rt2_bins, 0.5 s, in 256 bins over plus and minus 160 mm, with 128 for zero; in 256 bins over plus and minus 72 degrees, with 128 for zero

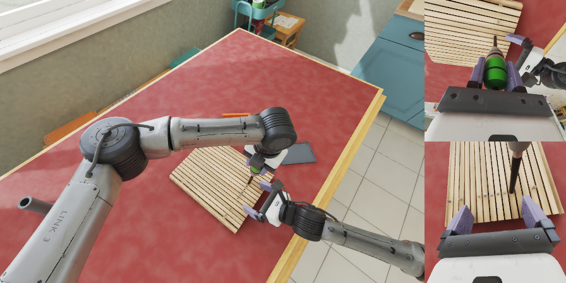R 404 -150 48, 54 66 -53, 78 -63 0, 94. L 462 -137 187, -1 0 -100, -63 -77 0, 37. Base. Head 0 58. Camera 230 0 680, 54 0 -84, 0 -100 0

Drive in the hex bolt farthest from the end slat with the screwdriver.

0 128 128 128 128 128 128 0 133 125 146 128 128 128 180 128 128 128 128 128
